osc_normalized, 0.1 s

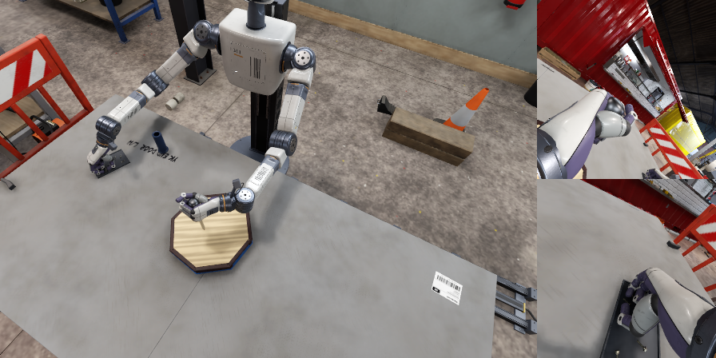R 693 -446 -2, 9 14 -99, 83 -56 0, 4, tips 17 33 106, 18 61 108, 7 43 74, -10 40 66, -21 39 60. L 772 40 243, 0 -100 5, -99 0 -15, 0, tips 36 -65 102, 20 -35 72, 5 -33 72, -9 -29 69, -21 -28 67. Base. Camera 1071 446 1048, -51 -17 -84, -38 92 5

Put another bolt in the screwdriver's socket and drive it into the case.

[0.000, 0.000, 0.000, 0.000, 0.000, 0.000, 0.92, 0.000, 0.000, 0.000, 0.000, 0.000, 0.000, 0.000, 0.000, 0.000, 0.000, 0.000, 0.000, 0.000, 0.000, 0.000, -0.005, 0.003, -0.008, 0.000, 0.000, 0.000, 1.00, 0.000, 0.000, 0.000, 0.000, 0.000, 0.000, 0.000, 0.000, 0.000, 0.000, 0.000, 0.000, 0.000, 0.000, 0.000, 0.000, 0.000, 0.000]
